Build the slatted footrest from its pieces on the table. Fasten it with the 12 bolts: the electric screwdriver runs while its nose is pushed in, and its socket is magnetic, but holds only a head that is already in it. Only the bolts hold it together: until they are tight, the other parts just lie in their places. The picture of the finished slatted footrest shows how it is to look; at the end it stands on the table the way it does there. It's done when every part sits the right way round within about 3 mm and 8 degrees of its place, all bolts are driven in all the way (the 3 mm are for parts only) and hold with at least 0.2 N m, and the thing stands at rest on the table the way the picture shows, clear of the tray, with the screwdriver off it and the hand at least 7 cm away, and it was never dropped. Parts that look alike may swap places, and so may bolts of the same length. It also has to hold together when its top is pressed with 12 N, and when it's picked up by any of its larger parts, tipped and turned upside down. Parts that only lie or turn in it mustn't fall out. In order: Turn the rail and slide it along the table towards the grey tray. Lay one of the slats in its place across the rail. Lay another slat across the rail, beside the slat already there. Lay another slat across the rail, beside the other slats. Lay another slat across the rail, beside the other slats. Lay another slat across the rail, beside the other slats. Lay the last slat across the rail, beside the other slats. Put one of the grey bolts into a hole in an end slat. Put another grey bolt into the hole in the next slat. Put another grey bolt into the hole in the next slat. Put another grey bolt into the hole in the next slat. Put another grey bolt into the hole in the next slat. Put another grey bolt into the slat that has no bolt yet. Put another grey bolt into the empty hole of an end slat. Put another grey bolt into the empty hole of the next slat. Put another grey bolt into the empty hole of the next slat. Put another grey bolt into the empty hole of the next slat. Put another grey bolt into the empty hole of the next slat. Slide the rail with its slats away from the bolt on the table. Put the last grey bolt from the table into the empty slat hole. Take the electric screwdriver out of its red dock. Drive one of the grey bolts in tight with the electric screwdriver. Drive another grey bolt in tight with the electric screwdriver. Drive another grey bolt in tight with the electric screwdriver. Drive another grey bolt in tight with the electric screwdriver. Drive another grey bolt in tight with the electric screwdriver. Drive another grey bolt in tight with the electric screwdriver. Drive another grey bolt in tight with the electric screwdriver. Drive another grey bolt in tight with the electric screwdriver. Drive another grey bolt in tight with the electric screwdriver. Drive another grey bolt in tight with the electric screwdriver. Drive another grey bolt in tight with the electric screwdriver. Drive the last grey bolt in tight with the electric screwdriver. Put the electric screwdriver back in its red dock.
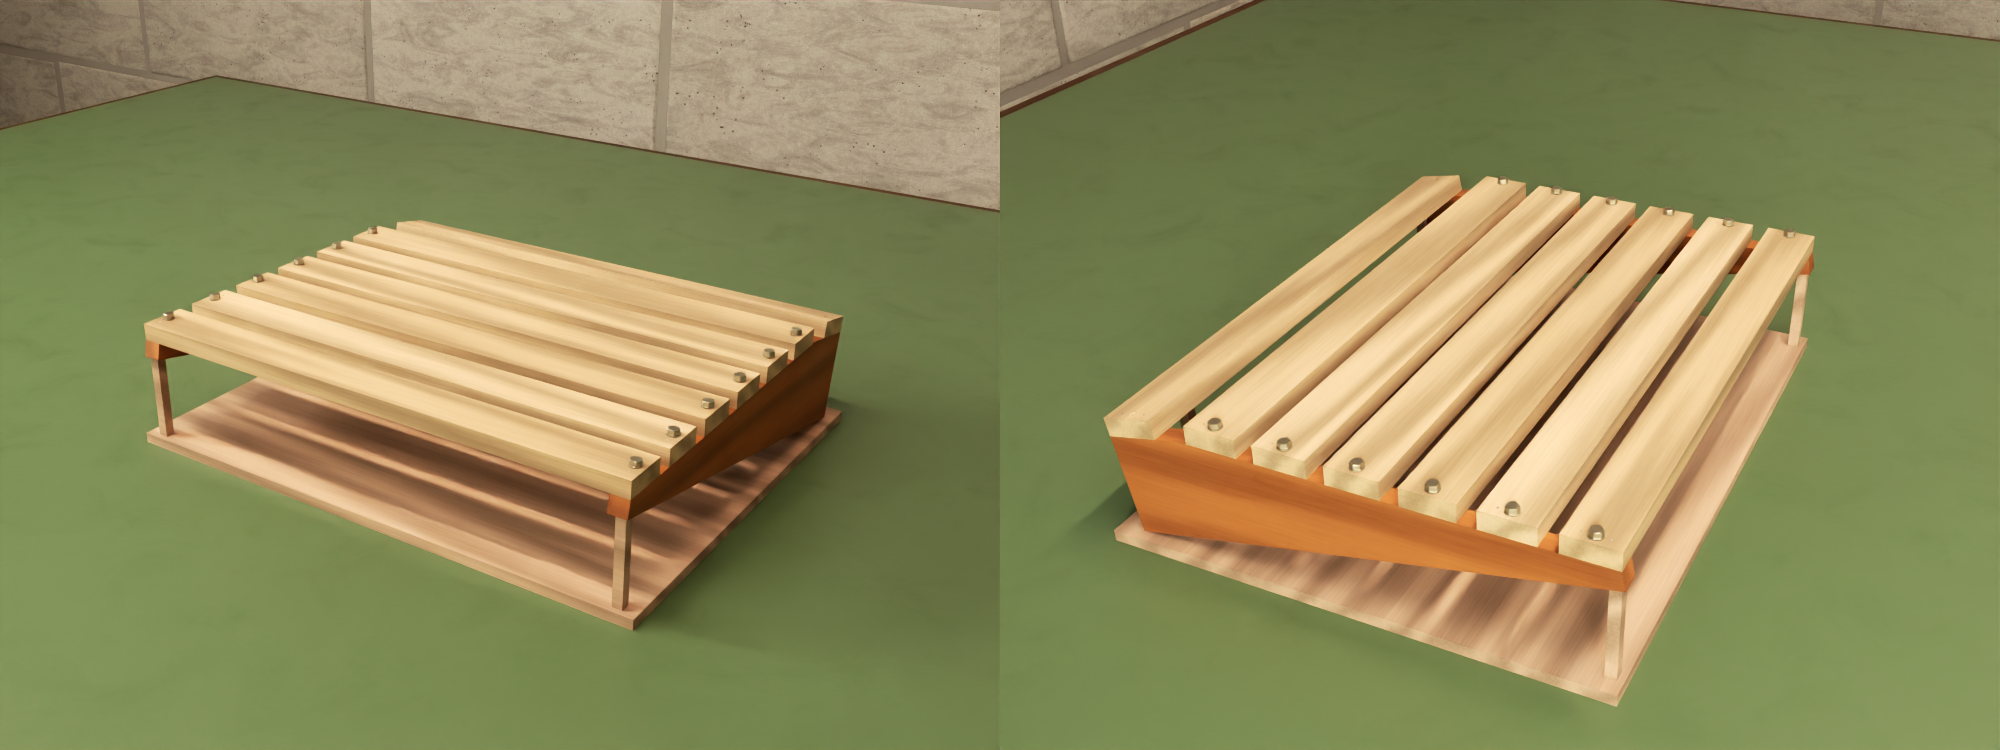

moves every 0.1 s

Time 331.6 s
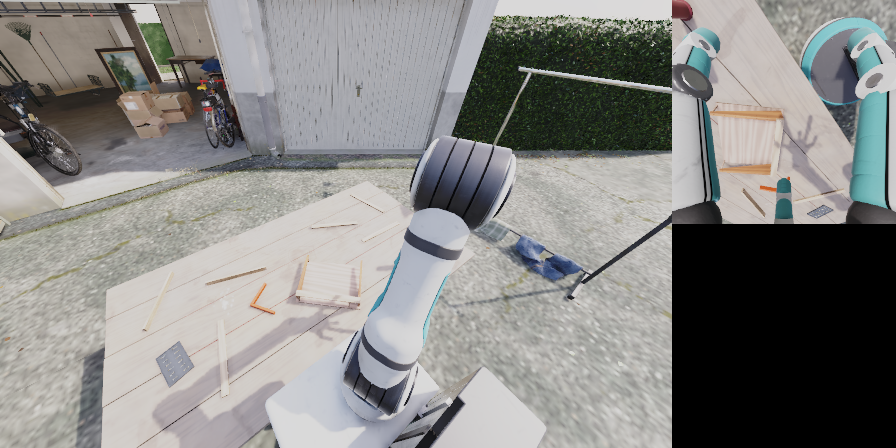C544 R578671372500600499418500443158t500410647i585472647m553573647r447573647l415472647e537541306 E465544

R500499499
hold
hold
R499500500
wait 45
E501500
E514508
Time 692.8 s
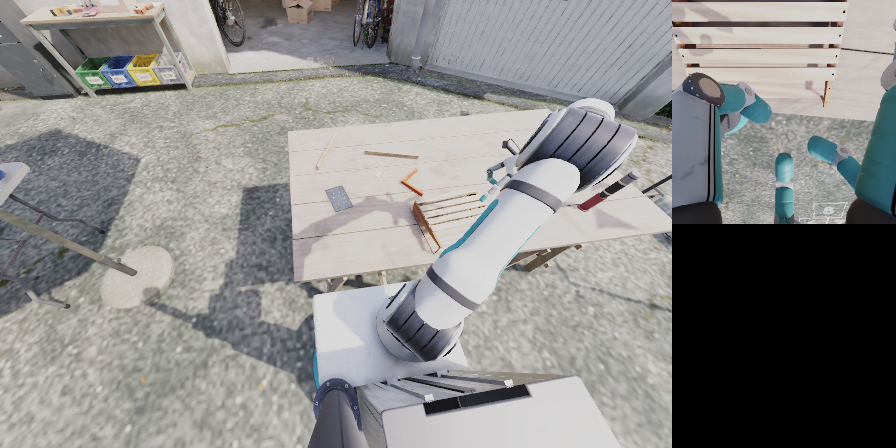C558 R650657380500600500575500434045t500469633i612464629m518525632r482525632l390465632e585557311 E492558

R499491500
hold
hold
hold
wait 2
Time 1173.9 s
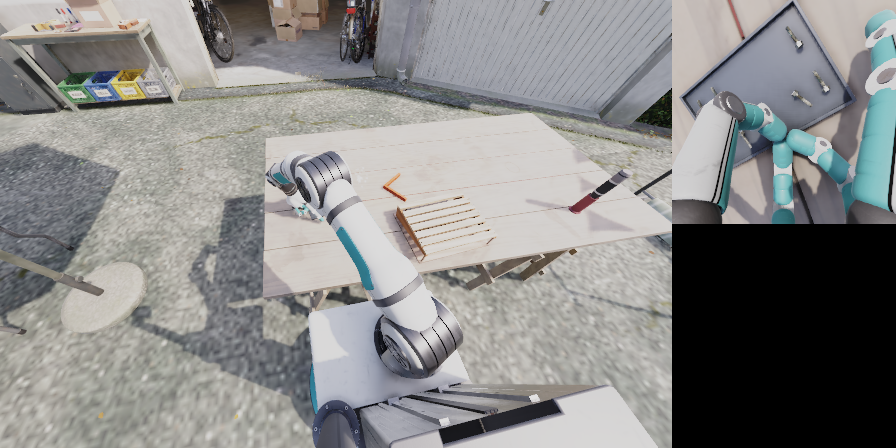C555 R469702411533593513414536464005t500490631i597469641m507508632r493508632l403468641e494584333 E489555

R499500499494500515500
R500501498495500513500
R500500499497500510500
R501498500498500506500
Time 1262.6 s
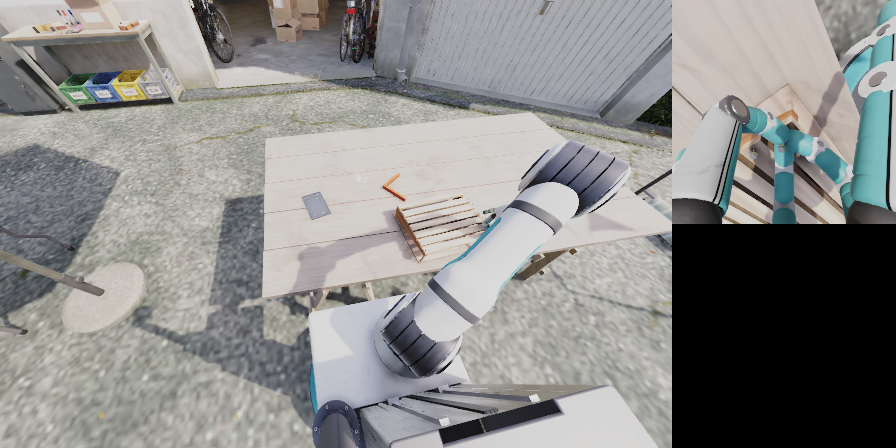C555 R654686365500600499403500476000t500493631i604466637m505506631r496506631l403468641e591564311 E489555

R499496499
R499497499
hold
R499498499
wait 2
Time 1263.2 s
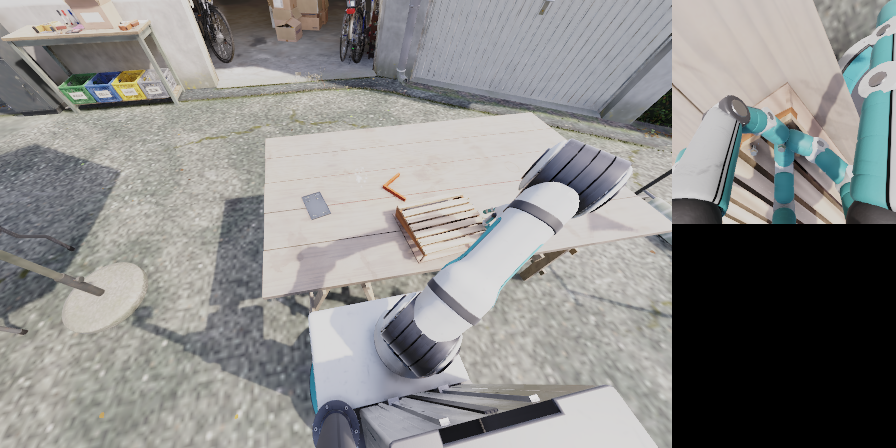C555 R654685364500600499403500476000t500493631i604466637m505506631r496506631l403468641e591564311 E489555

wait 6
R498499499
R498500499
R499501499
R499502499
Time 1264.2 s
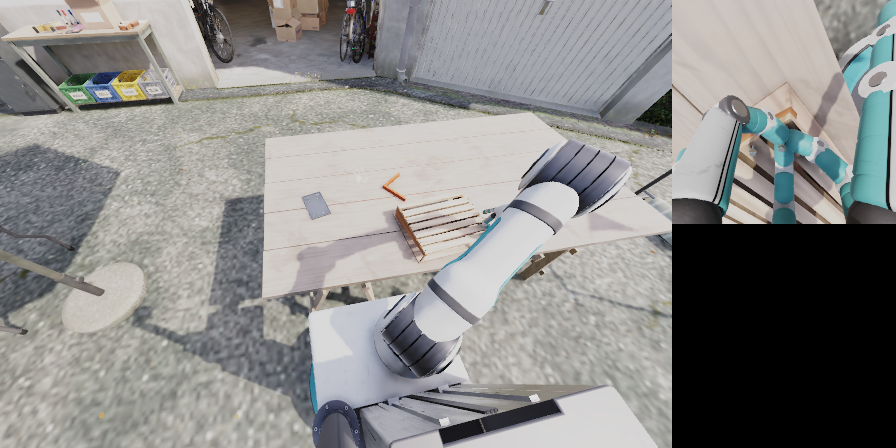C555 R654686364500600499403500476000t500493631i604466637m505506631r496506631l403468641e591564311 E489555

R499502499
hold
hold
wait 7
R499498499
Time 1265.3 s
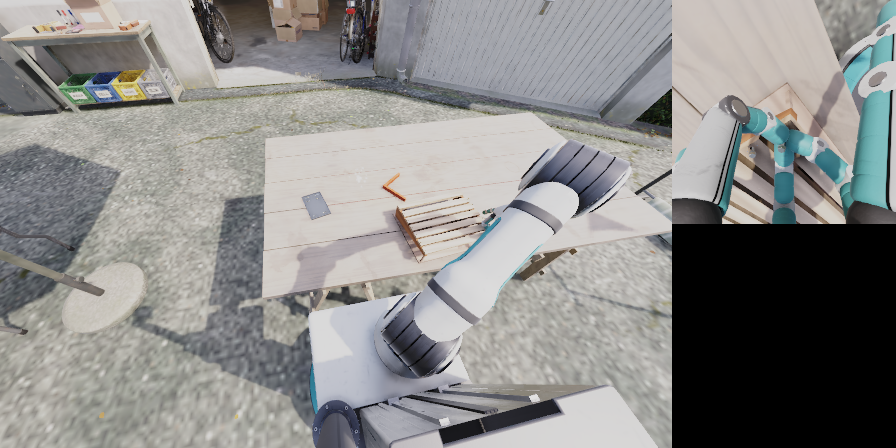C555 R654686364500600499403500476000t500493631i604466637m505506631r496506631l403468641e591564311 E489555

R499495499
R499494500
hold
hold
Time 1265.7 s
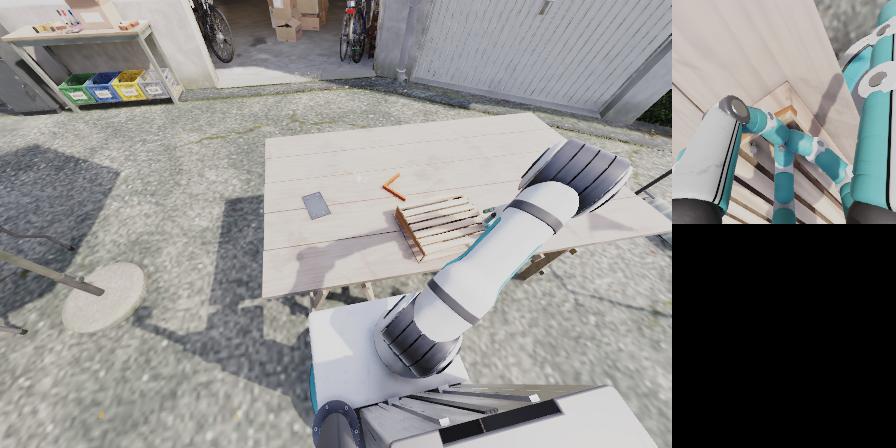C555 R654685365500600499403500476000t500493631i604466637m505506631r496506631l403468641e591563311 E489555

hold
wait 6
R500499498
R502499498
R502500498
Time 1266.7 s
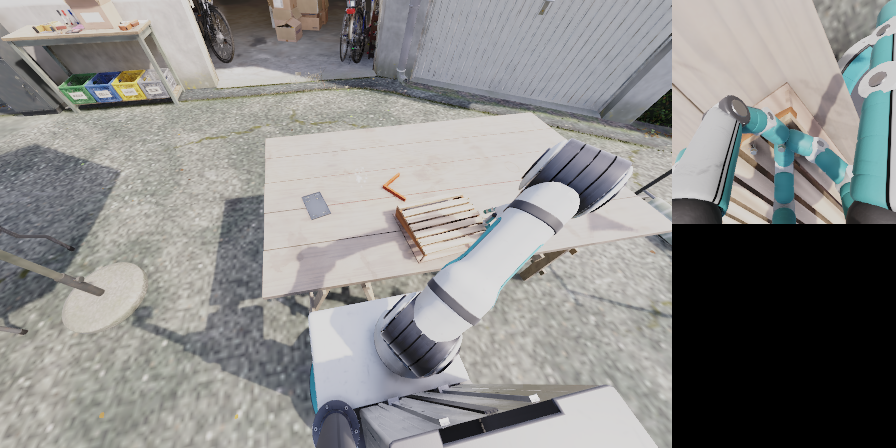C555 R654685364500600499403500476000t500493631i604466637m505506631r496506631l403468641e591563310 E489555

R501502499
R499503499
R499503499
R499502499
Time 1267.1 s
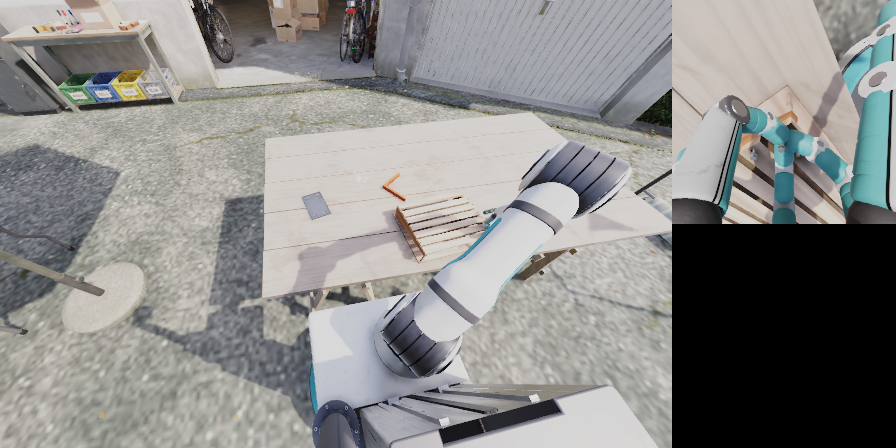C555 R655686364500600499403500476000t500493631i604466637m505506631r496506631l403468641e591564311 E489555

hold
hold
hold
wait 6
R499499499
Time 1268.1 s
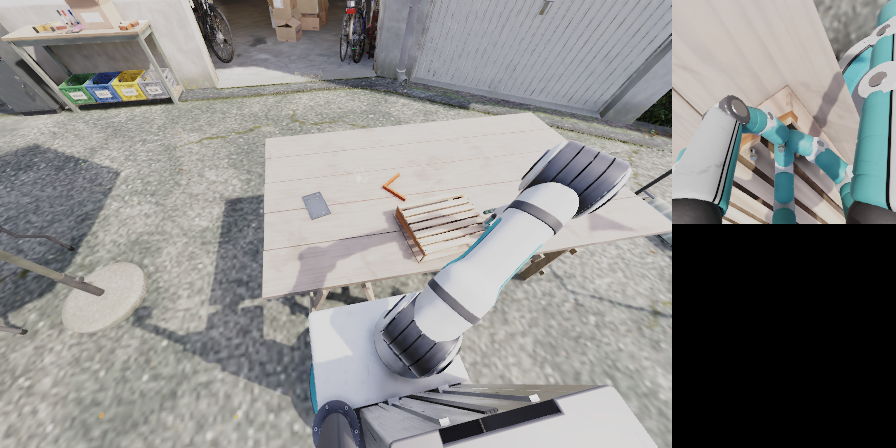C555 R655686364500600499403500476000t500493631i604466637m505506631r496506631l403468641e592564311 E489555

R499496499
R500495498
R500495499
R499497499
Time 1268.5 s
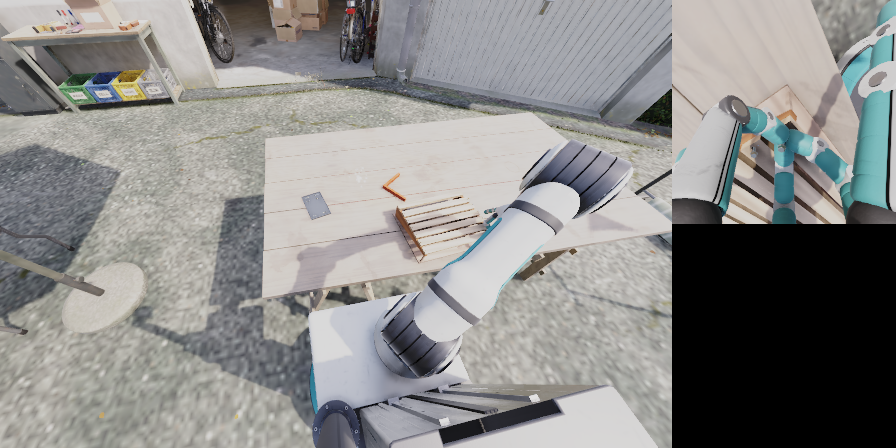C555 R655685364500600499403500476000t500493631i604466637m505506631r496506631l403468641e591564310 E489555

hold
R499499499
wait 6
R499499500
R498500501
R498501501
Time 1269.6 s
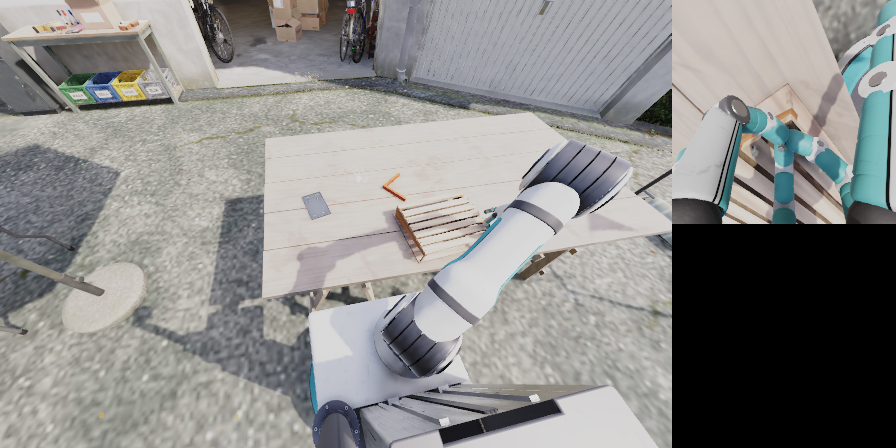C555 R654685365500600499403500476000t500493631i604466637m505506631r496506631l403468641e591564311 E489555

R499502500
R500502499
R499502499
R499501499
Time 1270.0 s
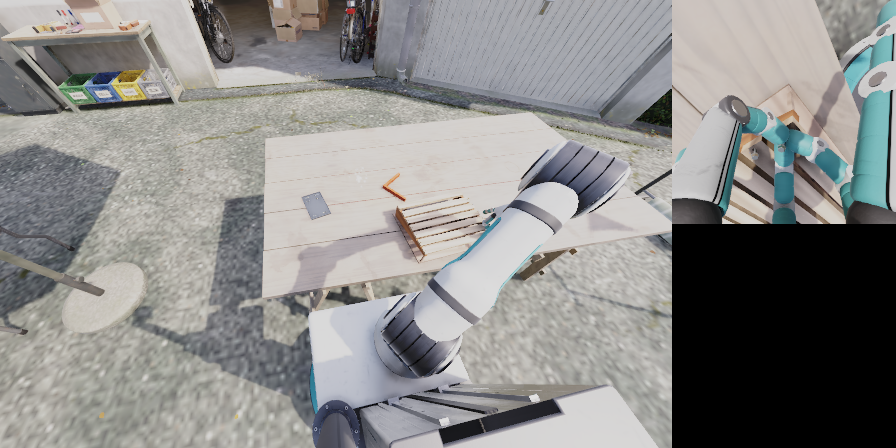C555 R654686365500600499403500476000t500493631i604466637m505506631r496506631l403468641e591564311 E489555

hold
hold
hold
hold
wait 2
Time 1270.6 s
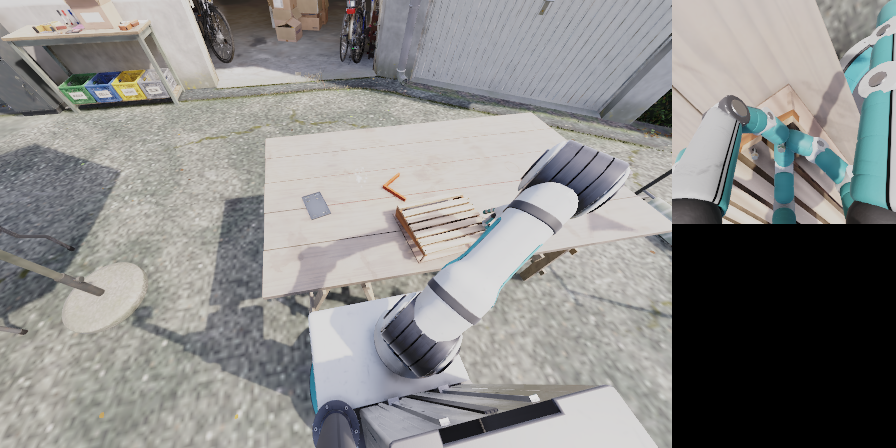C555 R654686365500600499403500476000t500493631i604466637m505506631r496506631l403468641e592564311 E489555

hold
Rt500501500
hold
R499498499
R499495499
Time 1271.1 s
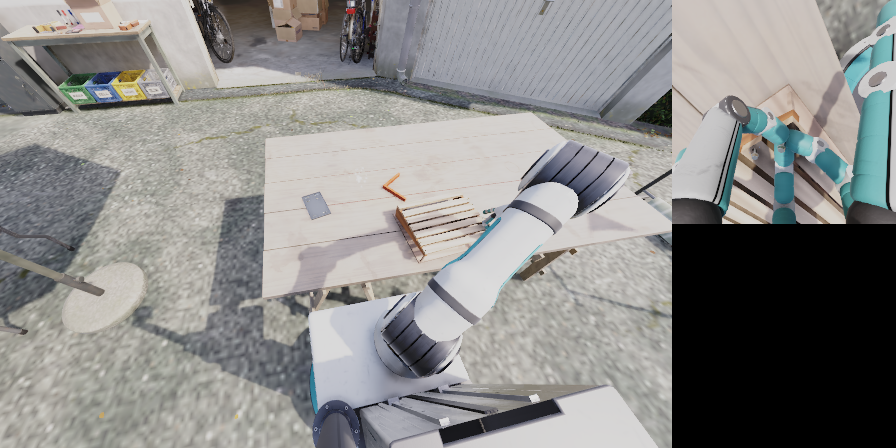C555 R654686365500600499403500476000t500494631i604466637m505506631r496506631l403468641e591564311 E489555

R499490499m498499500
R499485499
R499482499
R499481499
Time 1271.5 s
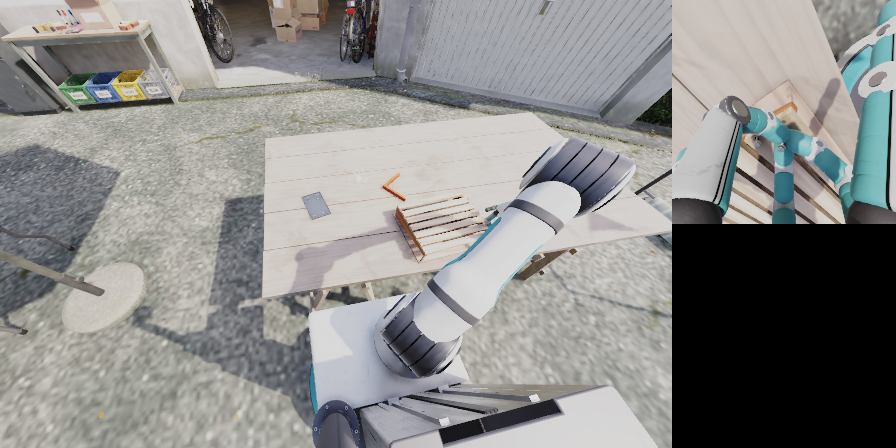C555 R654681365500600499403500476000t500494631i604466637m504506632r495506632l403468641e590562310 E489555

R499483499r501498499
R499487499
R499492499
Rm499499499
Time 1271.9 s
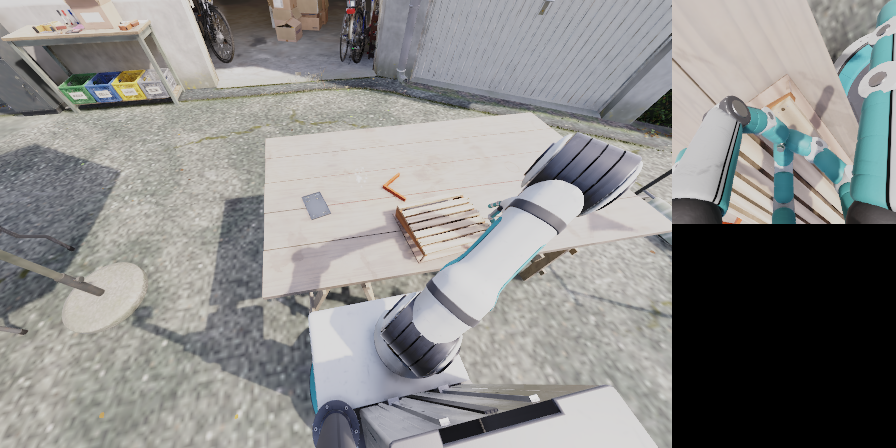C555 R654676365500600499403500476000t500493631i604466637m504505632r495506632l403468641e588560308 E489555

hold
hold
hold
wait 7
Rr502499499
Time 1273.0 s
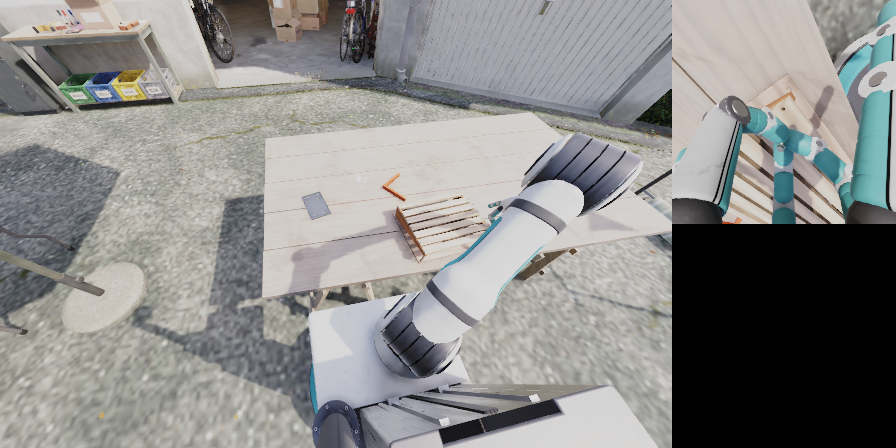C555 R654676365500600499403500476000t500493631i604466637m504505632r495506632l403468641e588560308 E489555

hold
hold
Rt500502499
hold
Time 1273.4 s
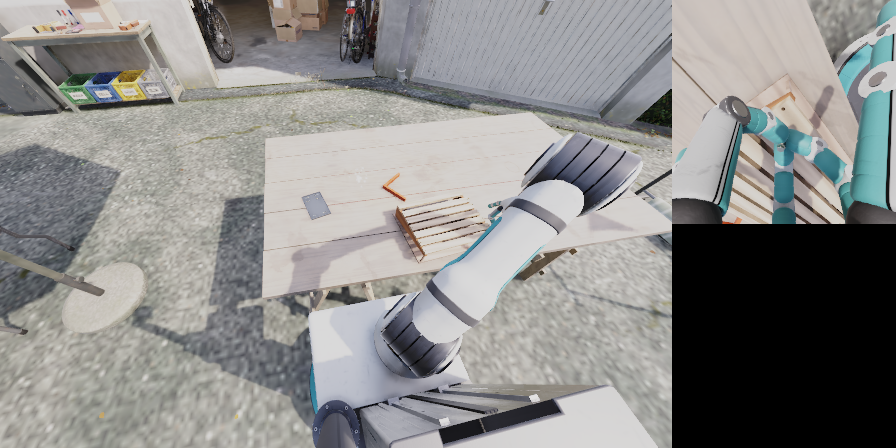C555 R654676365500600499403500476000t500493631i604466637m504505632r496506632l403468641e588560308 E489555

hold
hold
hold
Rr501498498
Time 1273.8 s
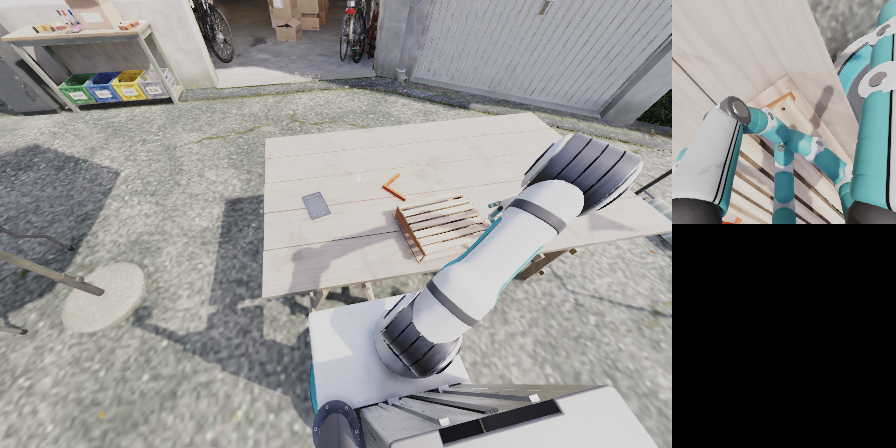C555 R654676365500600499403500476000t500494631i604466637m505506632r496506632l403468641e588560308 E489555

hold
hold
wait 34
Rm499499500
hold
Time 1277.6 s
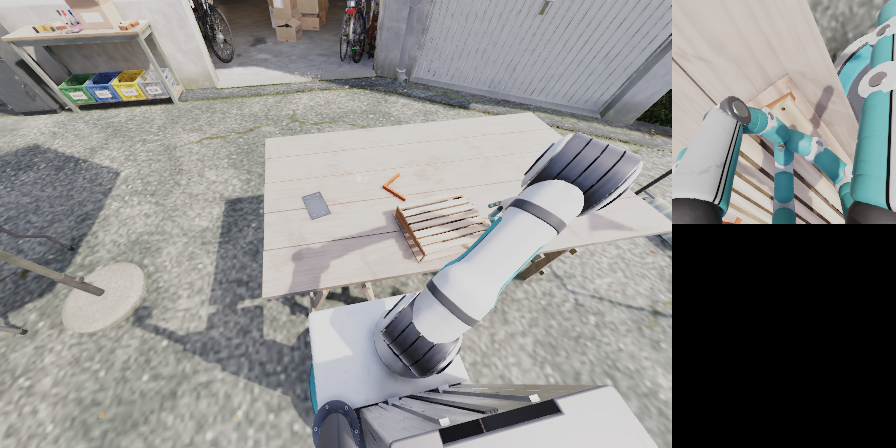C555 R654676365500600499403500476000t500494632i604466637m504506632r496506632l403468641e588560308 E489555

hold
Rt500502498r502497498
Rm500499500
hold
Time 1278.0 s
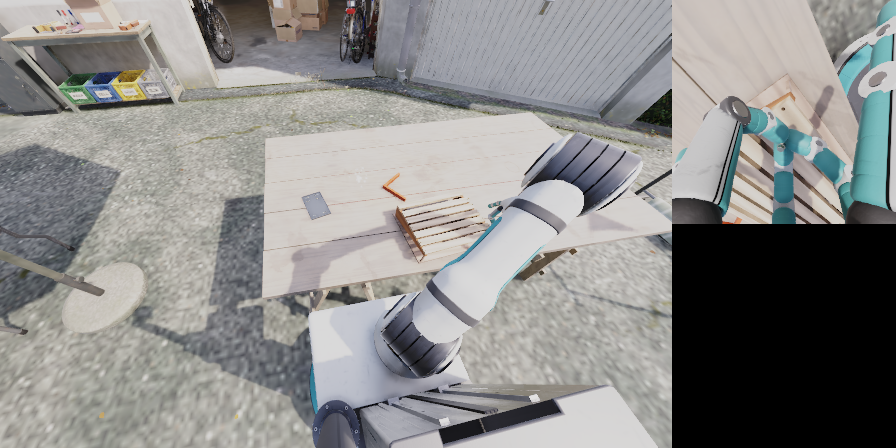C555 R654676365500600499403500476000t500494632i604466637m504505632r496506633l403468641e588560308 E489555

R498496500
R495493501
R488491503
R479490505500500501500
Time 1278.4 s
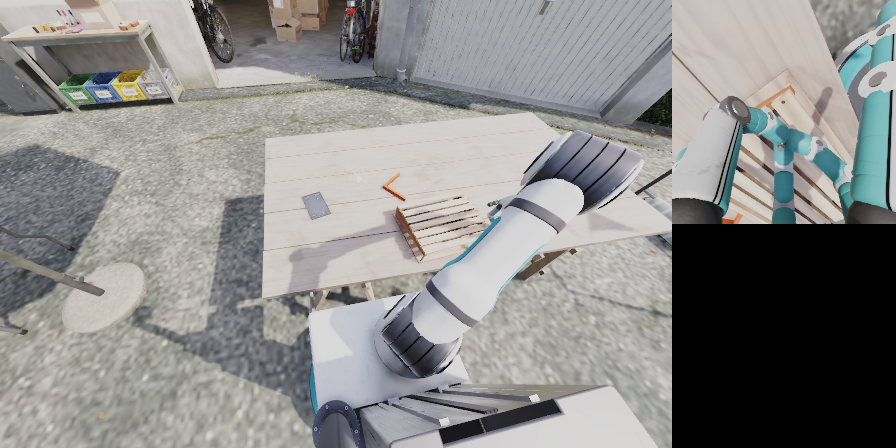C555 R652674365500600499403500476000t500493632i604466637m504505632r496506633l403468641e587558308 E489555

R469491508
R460493510500500502500
R453495511
R449497512500500502500
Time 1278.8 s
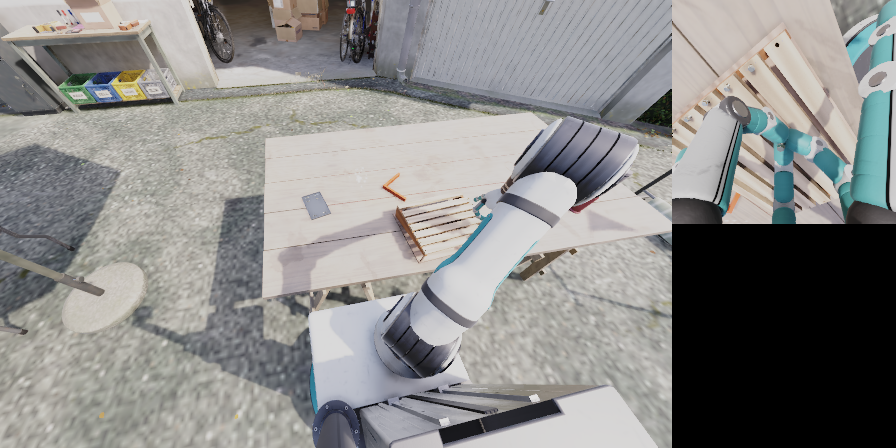C555 R639671369498600499403498476000t500493632i604466637m504505632r496506633l403468641e579553308 E489555

R448498512499500502500
R449498513499500502500
R448499513500500502500
R448499513500500503500
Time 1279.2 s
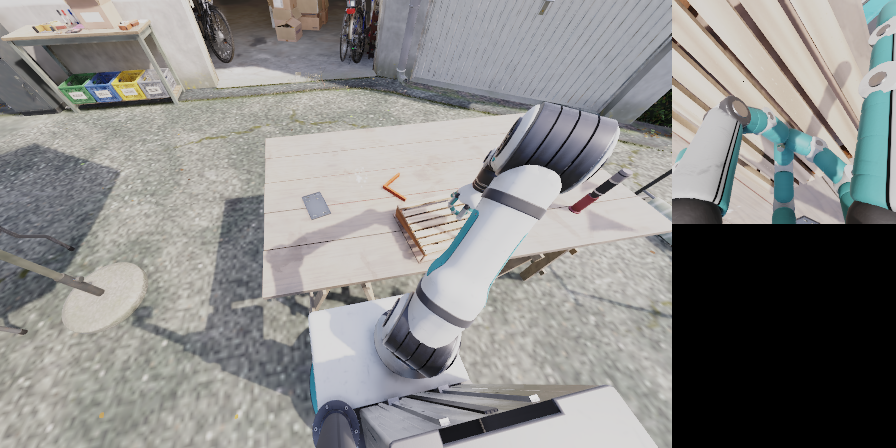C555 R614671376496600498403496476000t500493632i604466637m504505632r496506633l403468641e570548310 E489555

R448498513
R449498513500500502500
R449498513500500502500
R449499512500500503500
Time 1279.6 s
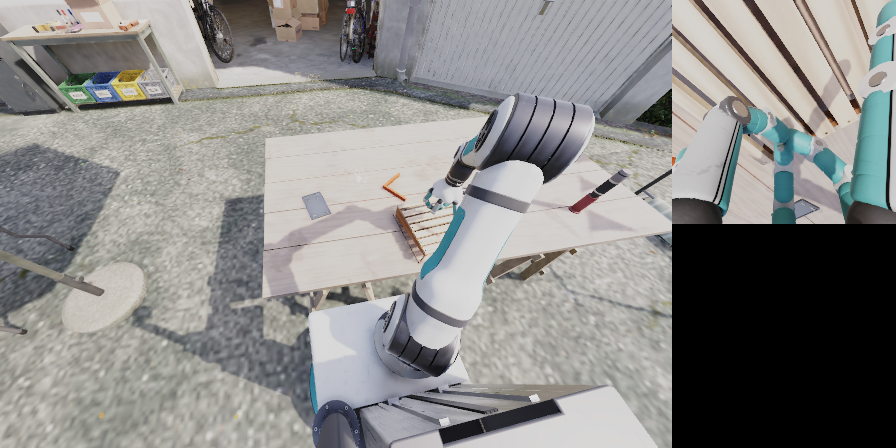C555 R593671382494600498403493476000t500494632i604466637m504505632r496506633l403468641e561546311 E489555

R449499512
R450498512500500502500
R450498512499500502500
R450499512499500503500
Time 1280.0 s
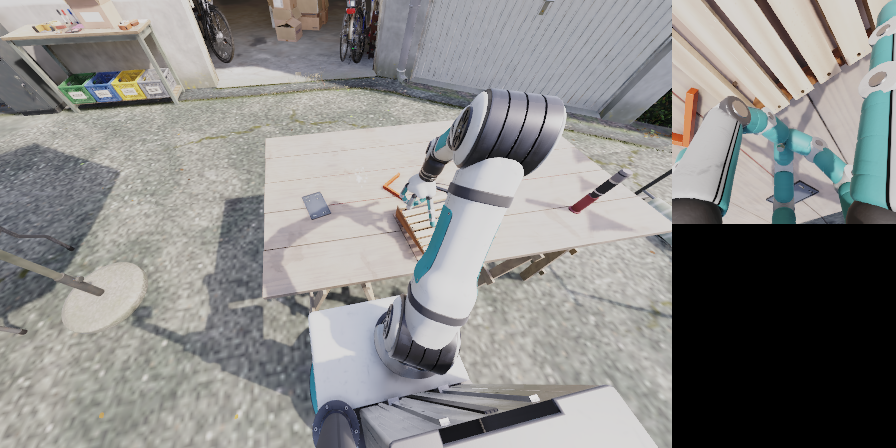C555 R571670388491600497403491476000t500494632i604466637m504505632r496506633l403468641e553545313 E489555

R450500513
R450500513500500502500
R449499514500500502500
R449499514500500503500r501497497
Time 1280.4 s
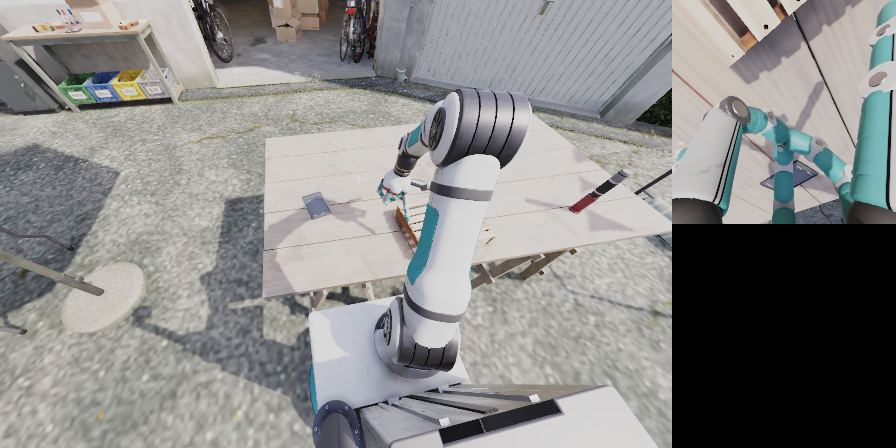C555 R552671393489599496404489476000t500494632i604466637m504505632r496506633l403468641e546546316 E489555

R449499514
R450499513500500502500
R450499513500500502500
R450500512500500503500
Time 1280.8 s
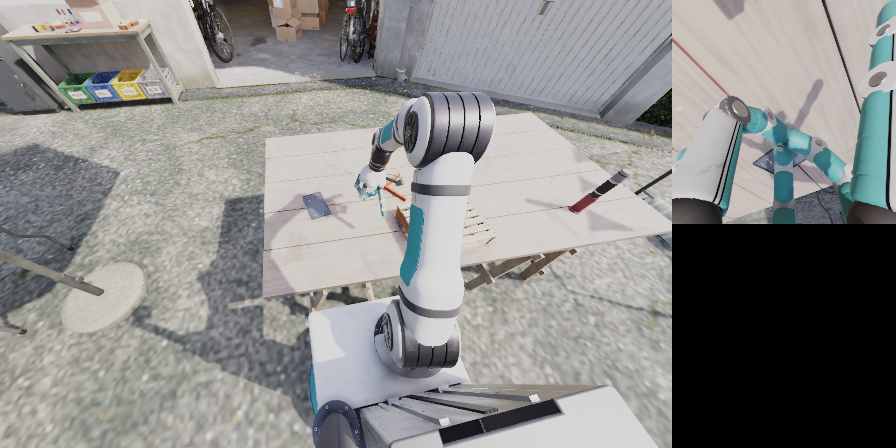C555 R531671400487599496404486476000t500493632i604466637m504505632r496506632l403468641e538549320 E489555

R450502512500500503500
R451504512
R454510511500500502500
R457516510500500502500r502497497
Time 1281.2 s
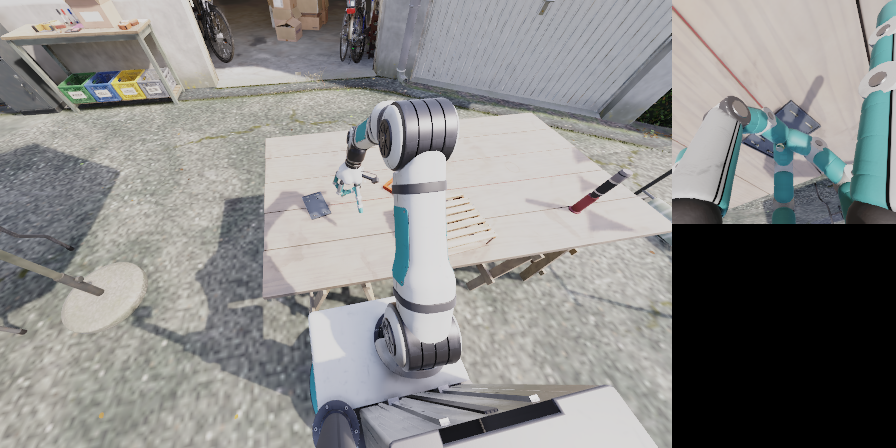C555 R507673406484599495404484476000t500494632i604466637m504505632r496505632l403468641e530554325 E489555

R459523509500500502500
R459528509500500502500
R462532509500500502500
R465533508500500502500t500502499m499499499
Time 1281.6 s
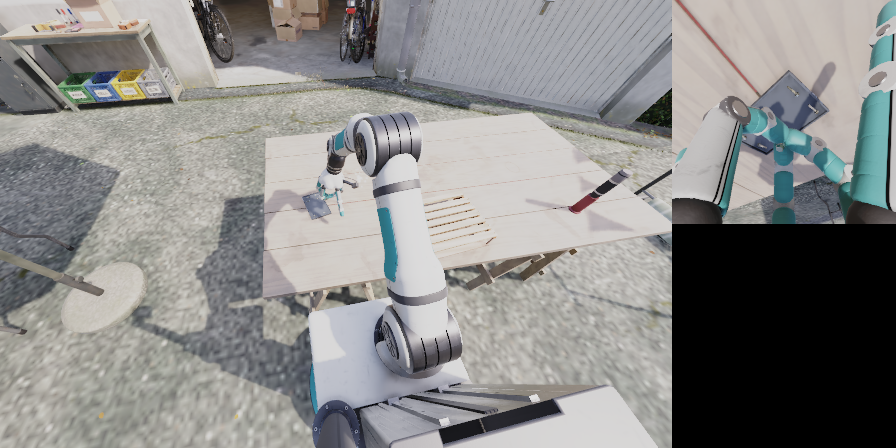C555 R489685410482598494405482476000t500494631i604466637m504505632r496506632l403468641e522564333 E489555

R471531507
R477528506501500502500
R485523504
R491518502t500502498r502499498
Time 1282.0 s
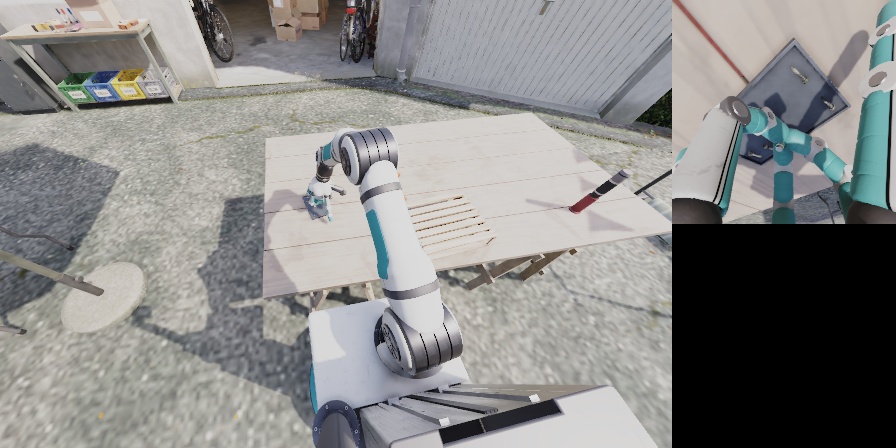C555 R480696413481598494405480476000t500494632i604466637m504505632r495505632l403468641e516574338 E489555

R497513501
R500510500
R501506499
R502504499r502498498
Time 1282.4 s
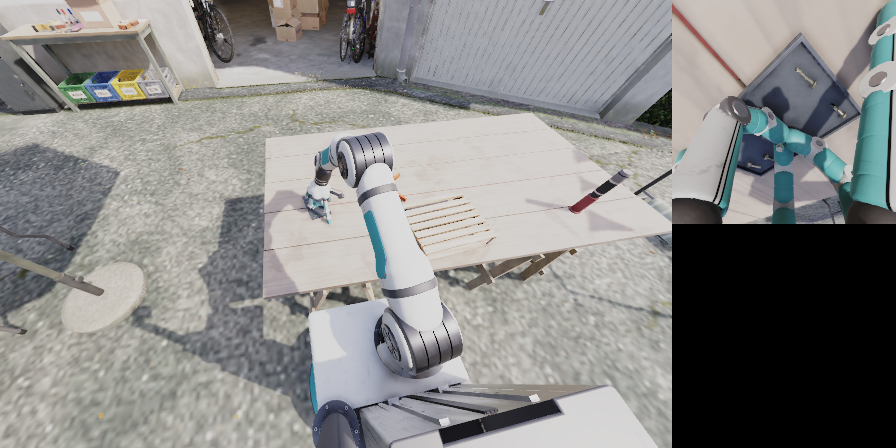C555 R478702414480598496405480476000t500494632i604466637m504505632r496506632l402468641e515577340 E489555

R502504499l501500500
hold
hold
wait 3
Rt500501499i500499500r501499499
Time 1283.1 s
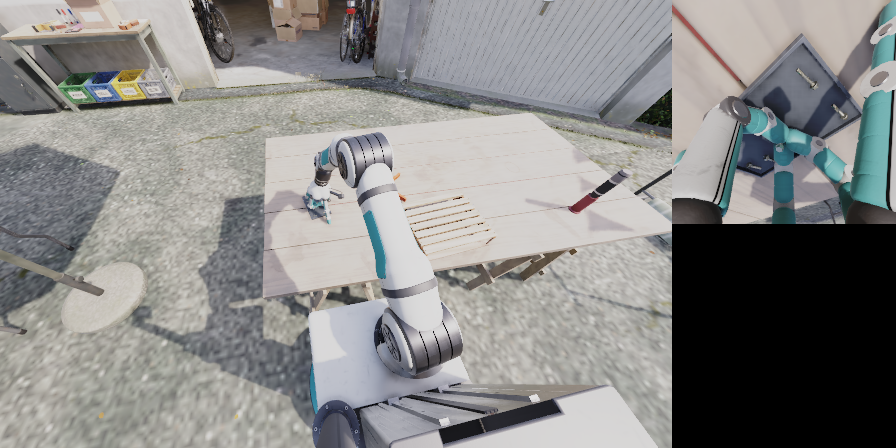C555 R478702414481598496405480476000t500494632i605467637m504505632r495506633l401469640e515577340 E489555

Rt500500501i501500500m499500500r501500500l500500501
Rt500499500m500501500r500501500l500500501
Rm501501500r499501500l501500500
Rt500498500i501499499m501502500r499501500l502500500
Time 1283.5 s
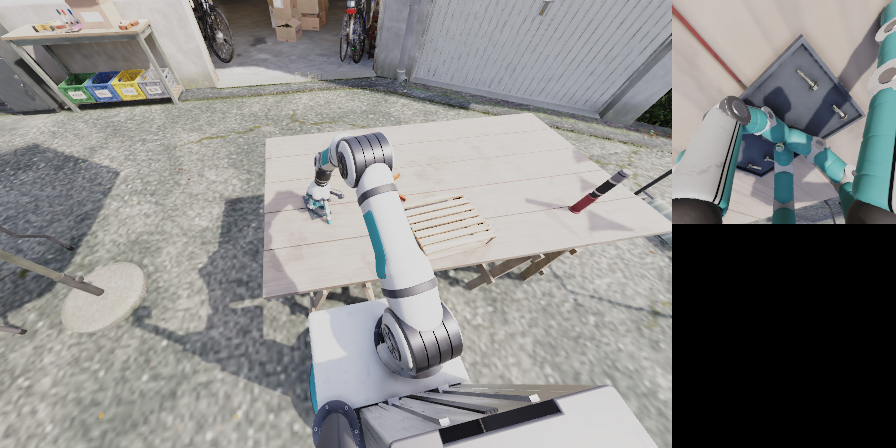C555 R478702414481598497405480476000t500493632i605467636m505506632r495507633l401469641e515577340 E489555

Rt500498500i503499498m501502500r499501500
Rt500495500m503505500r497504500l499499499
Rt500494500i502499499m503505500r497505499l495498497
Rt500495501i502498498l489495492
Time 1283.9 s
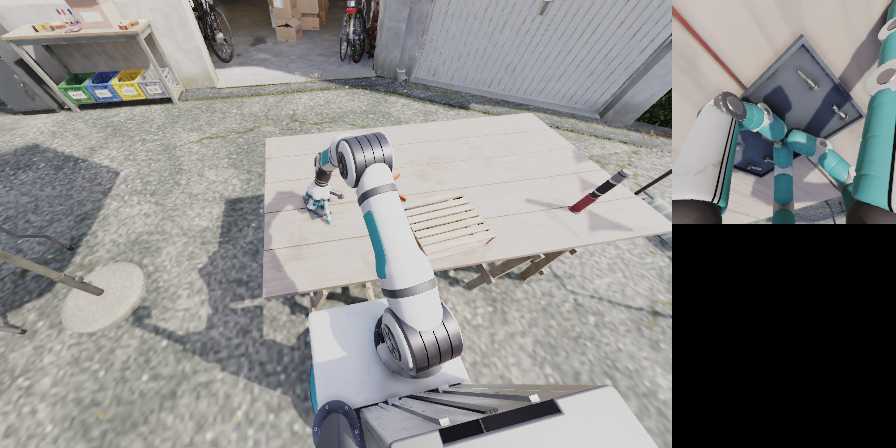C555 R478702414480598497405480476006t500489632i608466634m507509632r493509633l401469639e515577340 E489555

Ri501498499
Rl491495492
Rt500499500i501498499m500501500l492497493
Rt500496500i503498496m502503500r498503500l496499497
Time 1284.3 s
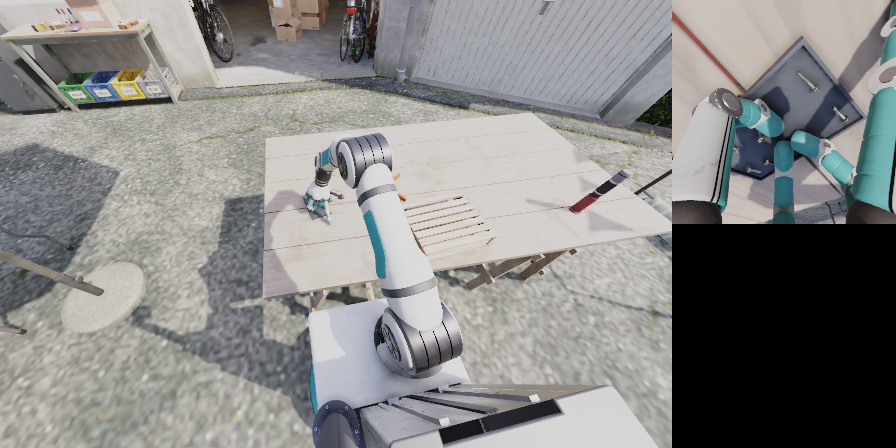C555 R478703414480598495405480476013t500486633i609464632m509511632r491512632l388463630e515578340 E489555

Rt500494500m503505500r497504500
Ri504499496
Ri506498494
Rt500497501i507498493
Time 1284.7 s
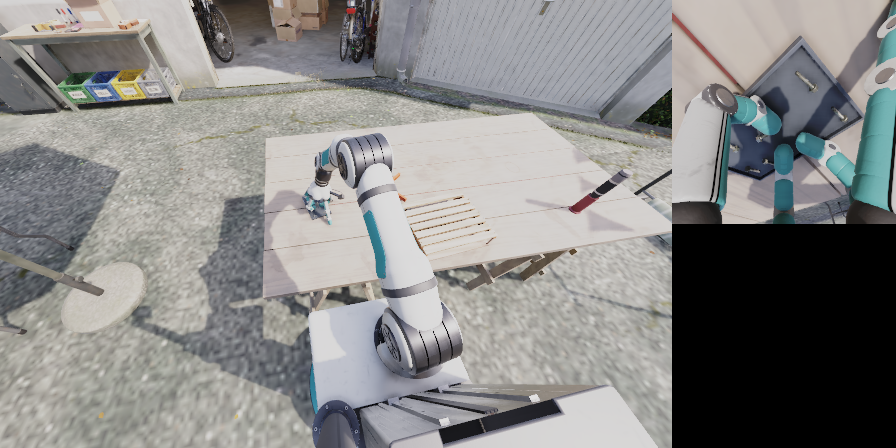C555 R478703414480598495405480476022t500482632i610464632m511516632r489515632l387463629e515578340 E489555

Ri505499495
Rt500495502i503500498m501501500r499501501
R501498500
R501496500t500494502i501500499
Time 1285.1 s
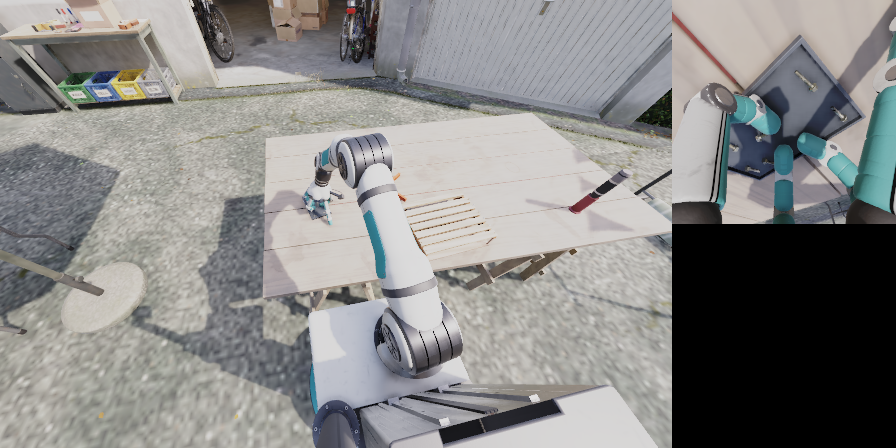C555 R478703414480598495405480476024t500481632i613463629m512517632r488516633l387463629e515578340 E489555

R502494500t500495502r500501500
R501486499501500494500t500503501i499500501m498497500r503497500
R499474498504500484500m497496500
R497464508505500482500t500506499r503496500
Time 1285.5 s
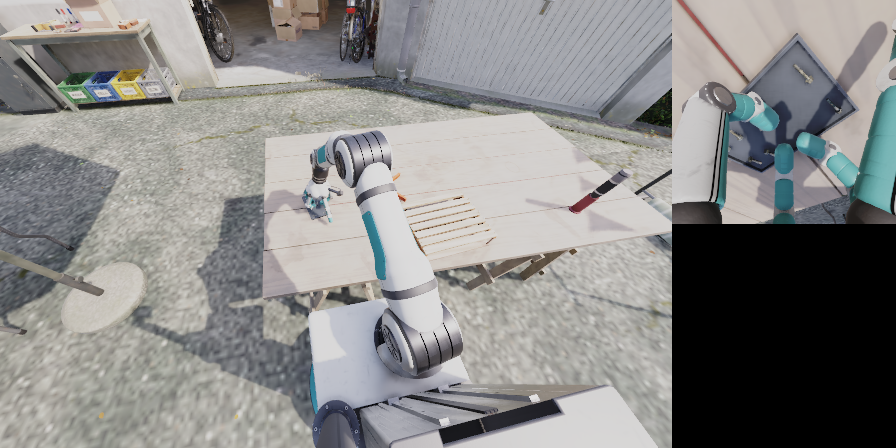C555 R478697413491600497403490476022t500480633i613463629m511515633r489515633l387463629e512575337 E489555

R500461524503500489500t500502499m499499500r501499499
R503469528t500503498i498501502m499498498r502497498l502501502
R503485516t500503498i495501504m499498498l505501504
Ri494502505m499498499l506502506
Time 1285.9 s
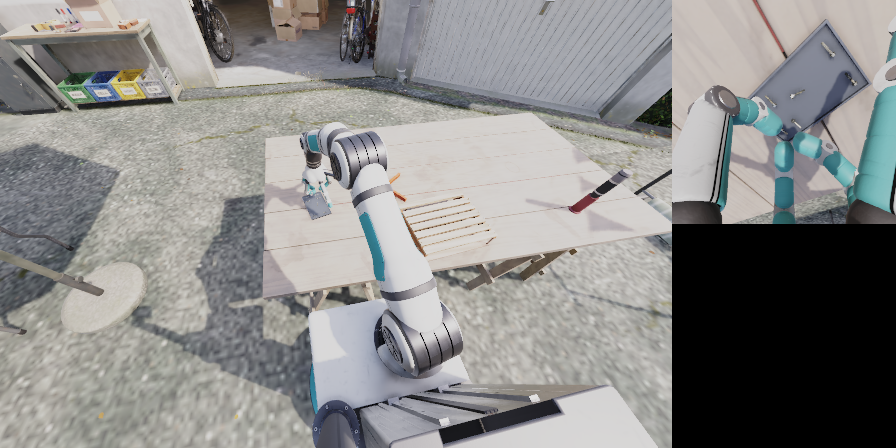C555 R479685422500600499403500476015t500484631i611464631m509513631r492512632l389464631e511576338 E489555

Ri494502505l506502505
Ri494502505l506502505
Ri494502505l505502504
Ri495502504l504501503
